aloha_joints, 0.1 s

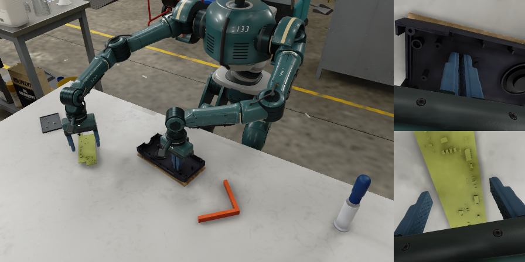R joints 76 34 -81 47 -96 79 -36, 617 -325 29, 6 7 -100, 74 -67 0, 80. L joints 76 11 -88 69 -103 84 -132, 526 29 24, 0 0 -100, -17 -99 0, 5. Torso joints 324. Base. Camera 1179 497 854, -66 -39 -64, -51 86 0
[1.324, 0.200, -1.528, 1.199, -1.794, 1.474, -2.305, 0.04, 1.327, 0.588, -1.417, 0.817, -1.679, 1.378, -0.622, 0.72, 0.324, 0.000, 0.000, 0.000]

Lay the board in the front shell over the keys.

[1.323, 0.200, -1.529, 1.198, -1.794, 1.472, -2.306, 0.00, 1.313, 0.578, -1.418, 0.802, -1.681, 1.361, -0.628, 0.72, 0.324, 0.000, 0.000, 0.000]
